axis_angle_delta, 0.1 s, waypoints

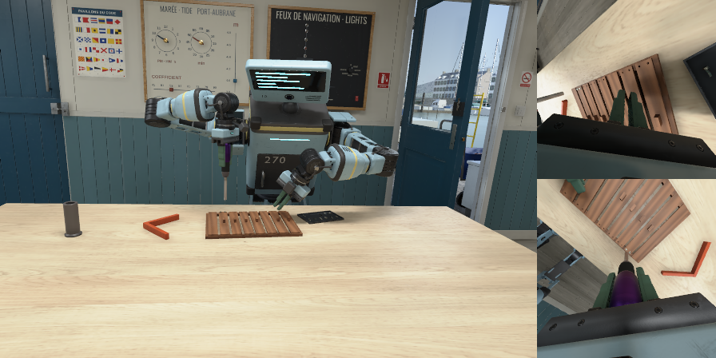R 410 -268 962, -1 -1 -100, 86 -50 0, 34. L 441 -73 813, -25 -48 -84, 46 71 -54, 8. Base. Camera 1620 -242 1194, -97 11 -23, 10 99 4

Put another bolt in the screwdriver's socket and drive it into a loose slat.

right position: 0.0 0.0 0.1; gripper: 0.0
left position: 0.6 4.8 0.0; rotation: -0.12 -0.39 -0.91 45.1; gripper: 0.9
base: 0.0 0.0 0.0
